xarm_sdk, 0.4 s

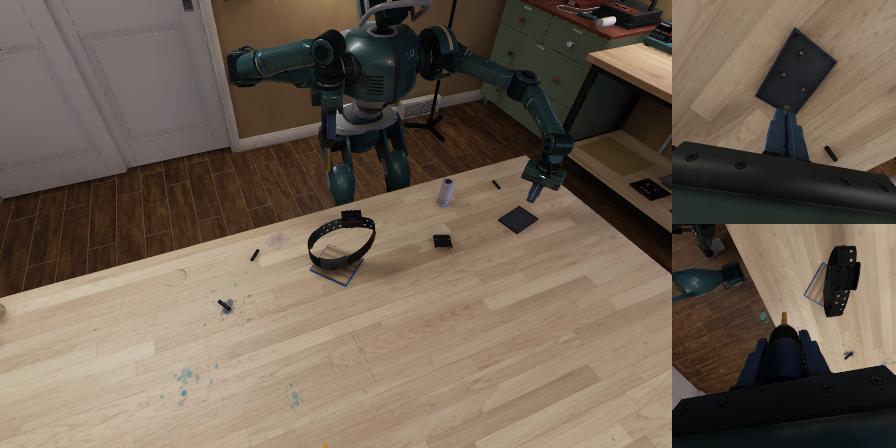R 401 -330 1133, 0 0 -100, 99 -17 0, 38. L 589 299 840, -1 0 -100, -83 -56 0, 2. Base. Camera 1223 -638 1691, -64 26 -72, 37 93 0
right.set_servo_cartesian([401.0, -330.0, 1132.6, -179.8, 0.1, 80.2])
right.set_gripper_position(291)
left.set_servo_cartesian([588.9, 299.2, 840.1, 179.8, 0.2, -55.8])
left.set_gripper_position(14)
base.move(0.0, 0.0, 0.0)

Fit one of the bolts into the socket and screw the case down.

right.set_servo_cartesian([400.8, -329.8, 1133.8, -179.9, 0.1, 80.2])
right.set_gripper_position(214)
left.set_servo_cartesian([588.7, 299.2, 839.9, 179.7, 0.2, -55.8])
left.set_gripper_position(26)
base.move(0.0, -28.8, 0.0)
